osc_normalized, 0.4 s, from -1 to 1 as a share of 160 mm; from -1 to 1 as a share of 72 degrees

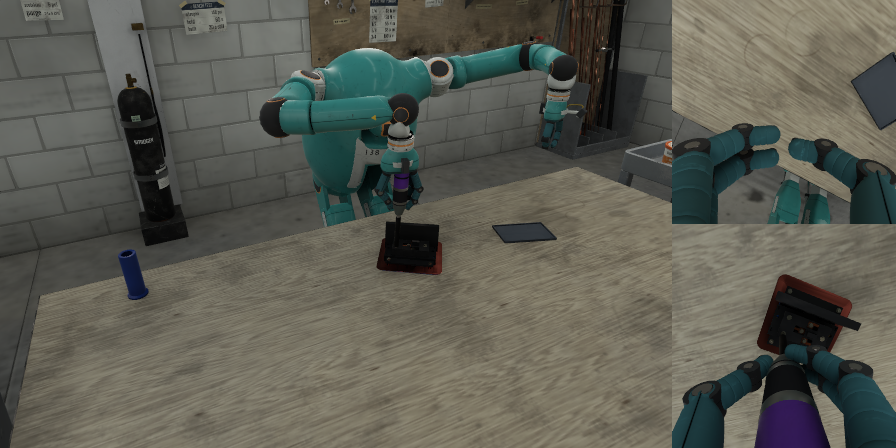R 529 -178 169, -6 3 -100, 21 98 1, 17, tips 0 -18 145, 12 9 143, -12 21 146. L 435 406 184, 0 0 -100, 50 -87 0, 7, tips 0 13 130, 12 -11 131, -12 -12 131. Base. Camera 1411 -722 664, -81 35 -47, 41 91 -3

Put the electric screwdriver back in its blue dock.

[0.000, 0.012, 0.006, 0.000, 0.000, 0.000, 0.97, 0.000, 0.000, 0.000, 0.000, 0.000, 0.000, 0.000, 0.000, 0.000, 0.000, 0.000, 0.000, 0.000, 0.000, 0.000, 0.89, 0.000, 0.000, 0.000, 0.000, 0.000, 0.000, 0.000, 0.000, 0.000, 0.000, 0.000, 0.000]
